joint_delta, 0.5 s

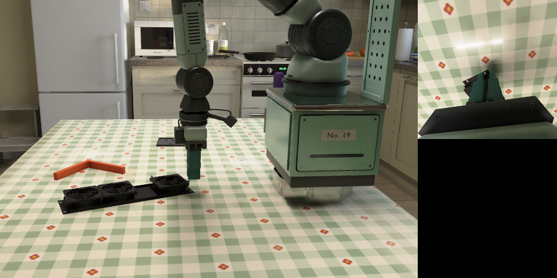R joints -8 47 -1 138 -7 -5 11, 299 5 50, 0 0 -100, -6 100 0, 12. Camera 362 1009 400, -10 -96 -25, -100 10 1

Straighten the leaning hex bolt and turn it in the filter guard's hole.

R506521506494525483524488
